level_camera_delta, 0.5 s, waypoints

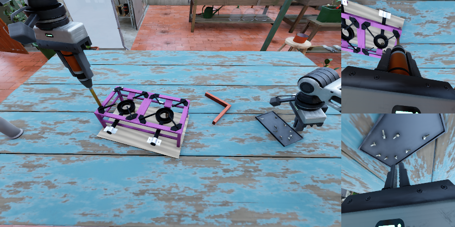R 475 425 294, 37 93 -7, 17 1 99, 7. L -250 223 339, 0 100 1, -97 0 23, 34. Base. Head 0 50. Camera 465, 0 76 64, 100 0 0

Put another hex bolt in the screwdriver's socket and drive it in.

R500500500500500500501 L500504500499500500490 B500500500
